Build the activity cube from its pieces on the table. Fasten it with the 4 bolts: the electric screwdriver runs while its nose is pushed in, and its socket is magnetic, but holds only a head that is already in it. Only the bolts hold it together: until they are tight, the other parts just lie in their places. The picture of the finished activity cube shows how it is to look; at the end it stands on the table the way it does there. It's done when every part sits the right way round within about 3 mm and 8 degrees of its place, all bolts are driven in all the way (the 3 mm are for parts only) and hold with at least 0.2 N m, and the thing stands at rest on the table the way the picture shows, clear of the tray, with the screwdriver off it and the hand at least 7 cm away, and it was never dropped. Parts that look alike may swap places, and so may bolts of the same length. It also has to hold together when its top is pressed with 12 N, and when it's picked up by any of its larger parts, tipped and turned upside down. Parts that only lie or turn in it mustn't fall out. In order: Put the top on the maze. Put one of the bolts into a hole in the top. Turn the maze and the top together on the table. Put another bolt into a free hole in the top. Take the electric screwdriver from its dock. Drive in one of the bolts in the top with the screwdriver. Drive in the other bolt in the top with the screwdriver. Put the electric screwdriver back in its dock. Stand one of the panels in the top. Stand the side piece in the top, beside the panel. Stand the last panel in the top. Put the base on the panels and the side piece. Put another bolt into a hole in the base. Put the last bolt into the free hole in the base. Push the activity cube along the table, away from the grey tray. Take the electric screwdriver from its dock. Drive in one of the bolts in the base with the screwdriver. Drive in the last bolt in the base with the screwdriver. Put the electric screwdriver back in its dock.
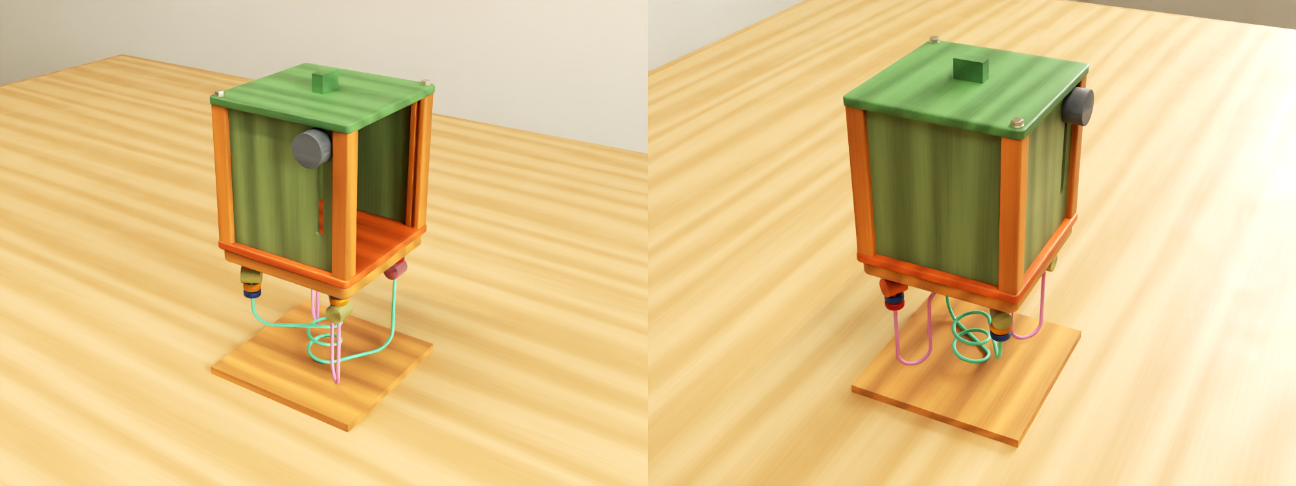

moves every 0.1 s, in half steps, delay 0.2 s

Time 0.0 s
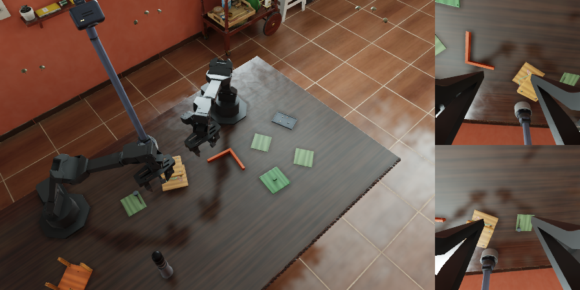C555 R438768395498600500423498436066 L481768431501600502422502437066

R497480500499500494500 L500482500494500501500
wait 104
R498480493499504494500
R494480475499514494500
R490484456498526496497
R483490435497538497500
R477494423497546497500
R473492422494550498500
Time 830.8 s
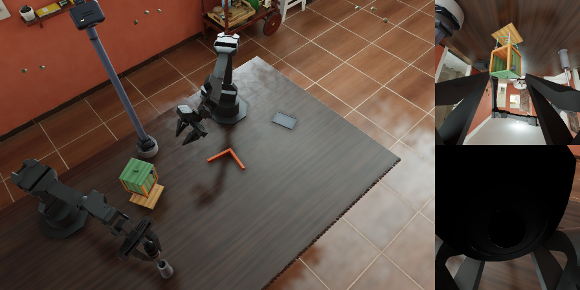C555 R443766327558574467446505416036 L454765442436565459552497414050

hold
hold
hold
hold
L500478503
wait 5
R504476501
R507482503
R511490506495498493500
R509500508
R509510508
R508520506
R507530503
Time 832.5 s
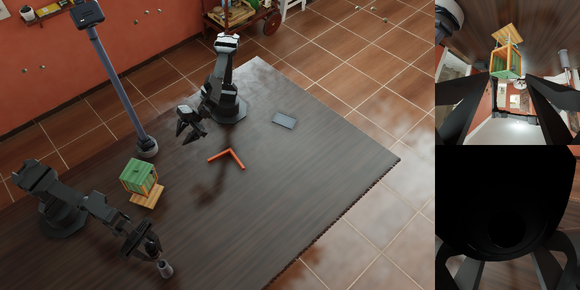C555 R444768328558574467447504416036 L454765442436565459552497414050

R507538503496500492500
R509542505
R508544506
R508542506
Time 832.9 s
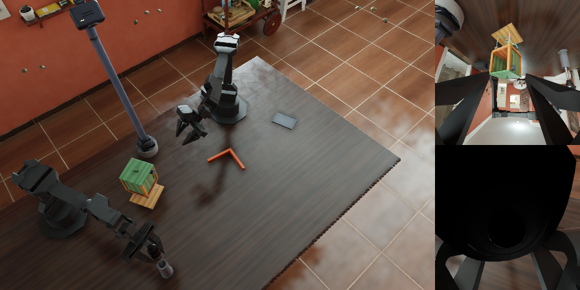C555 R444776328559574466446504416036 L454765442436565459552497414050

R508534506
R509520505
R510502503
R509488502
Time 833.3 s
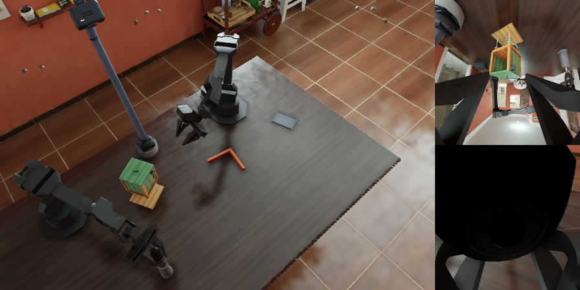C555 R444786328559573466446504416036 L454765442436565459552497414050

hold
hold
hold
hold
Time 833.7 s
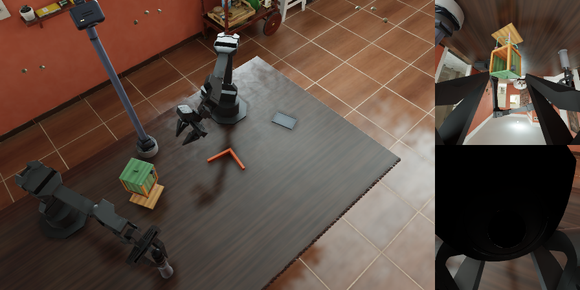C555 R444789328559573466446504416036 L454765442436565459552497414050

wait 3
R506482499
R503492497
R502498494
R501500493
R502498491
R502496488
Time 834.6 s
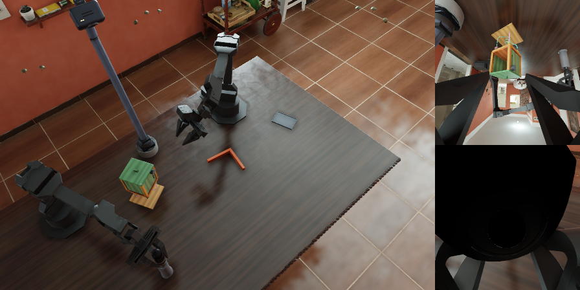C555 R444790328559573467447504415036 L454765442436565459552497414050

R502494488
R500498490
R498502490
R498504490
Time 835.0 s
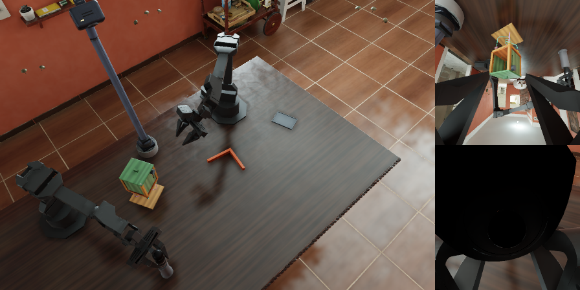C555 R445792328560572466447505415036 L454765442436565459552497414050

R496506492
hold
hold
hold
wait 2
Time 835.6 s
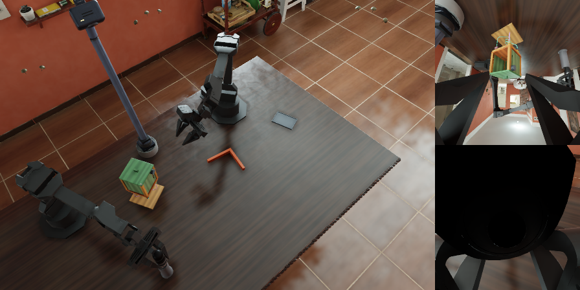C555 R445792328561571466447505415035 L454765442436565459552497414050

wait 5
R496504492
R501492493
R506480492
R508464493
R507450495
R507438495
R509428495
R511422496
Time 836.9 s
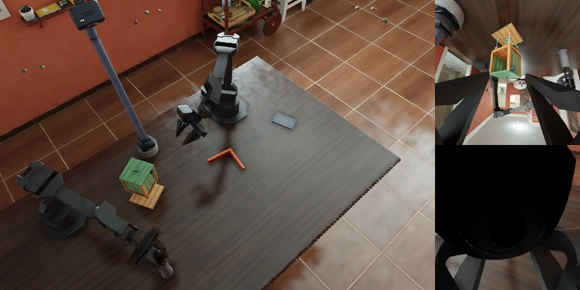C555 R444792328558574467447504415035 L454765442436565459552497414050

R511422496
hold
hold
hold
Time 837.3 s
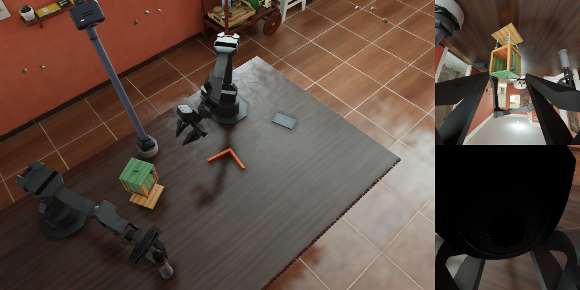C555 R444789328557576468446504416035 L454765442436565459552497414050

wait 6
R507446495
R501460493
R499474492
R495488491
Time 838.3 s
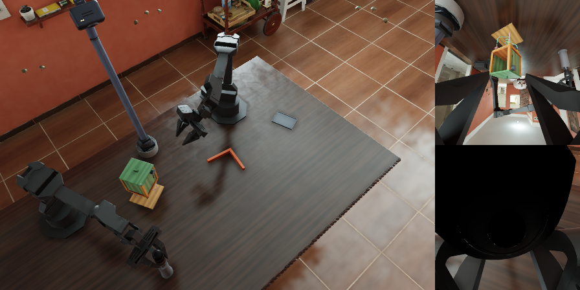C555 R444789328557575468447504416035 L454765442436565459552497414050

R496494489
R499498492
R502496494
R504492495
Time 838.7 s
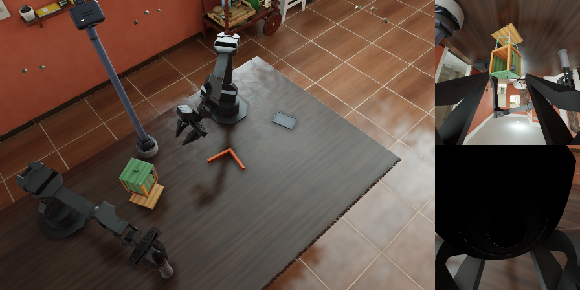C555 R444793328559574467447504415035 L454765442436565459552497414050

R505490494
R505488494
R505488494
hold
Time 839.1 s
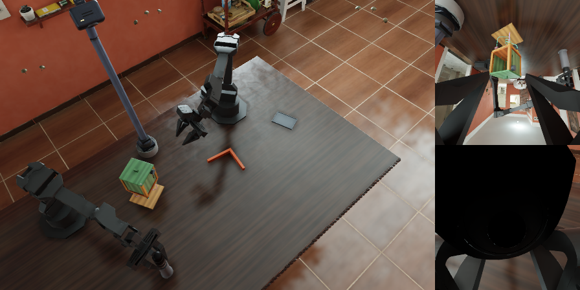C555 R444794328559573467447504415035 L454765442436565459552497414050

hold
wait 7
R504488495498500496520
hold
hold
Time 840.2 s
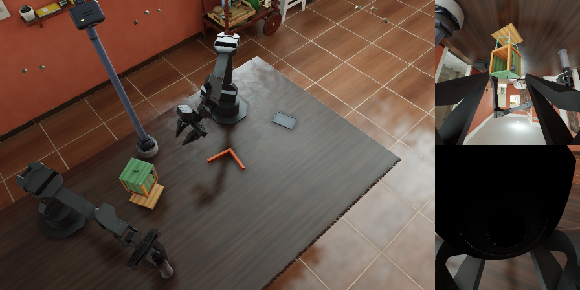C555 R444794327560573466447504415037 L454765442436565459552497414050

R504488495
hold
hold
hold
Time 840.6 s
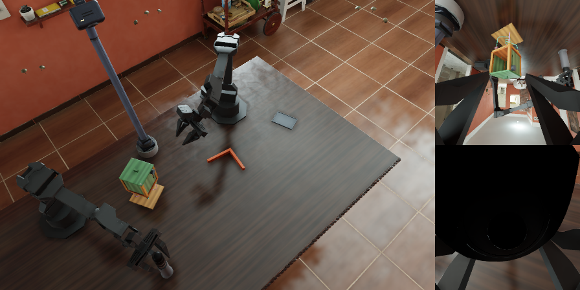C555 R444795327560573467447504415055 L454765442436565459552497414050

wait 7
R503484497
R499472502
R494456508497500495500
R485440516495498493500
R477424522
R470416525
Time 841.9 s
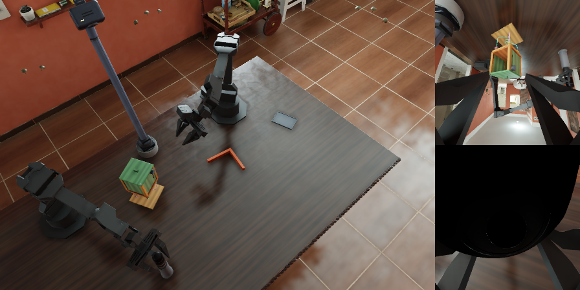C555 R443794328559573466447504415055 L454765442436565459552497414050

R466420526495496493500
R470428522
R475438518
R484452513
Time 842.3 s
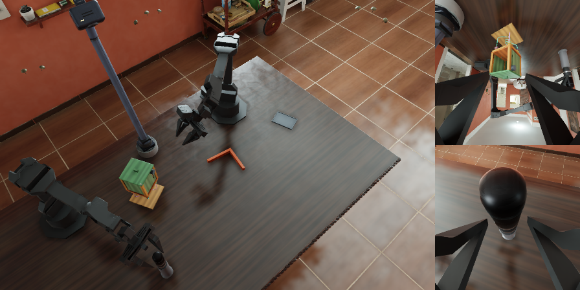C555 R438787331560572466448504415055 L454765442436565459552497414050

hold
hold
hold
hold
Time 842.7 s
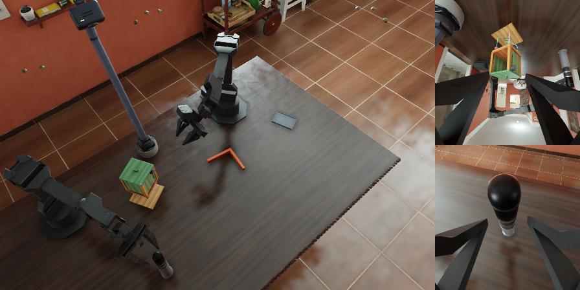C555 R436783332560572466448504415055 L454765442436565459552497414050

hold
hold
hold
hold
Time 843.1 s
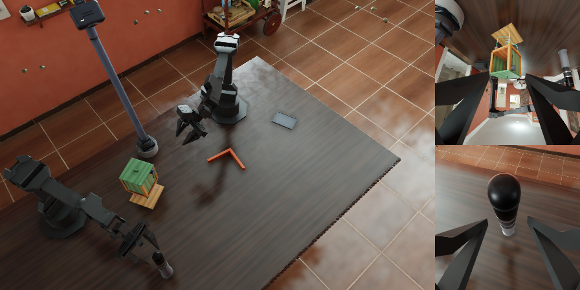C555 R436783332560572466448504415055 L454765442436565459552497414050

hold
hold
hold
hold
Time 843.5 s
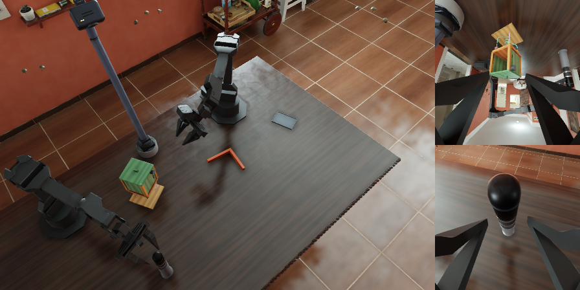C555 R436783332560572466448504415055 L454765442436565459552497414050

done
